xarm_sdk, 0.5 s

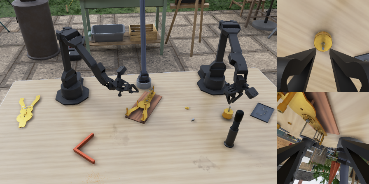R 171 -84 89, -24 79 -56, -75 -52 -41, 66. L 365 436 112, 0 0 -100, -41 91 0, 24. Camera 1282 -183 918, -79 9 -60, 11 99 0
right.set_servo_cartesian([170.6, -83.9, 89.4, -143.8, 46.3, -27.5])
right.set_gripper_position(850)
left.set_servo_cartesian([365.1, 435.5, 112.3, -180.0, 0.1, -155.8])
left.set_gripper_position(305)

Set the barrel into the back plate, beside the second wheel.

right.set_servo_cartesian([170.7, -83.9, 89.5, -143.7, 46.3, -27.4])
left.set_servo_cartesian([365.4, 435.7, 99.2, -180.1, 0.0, -156.4])
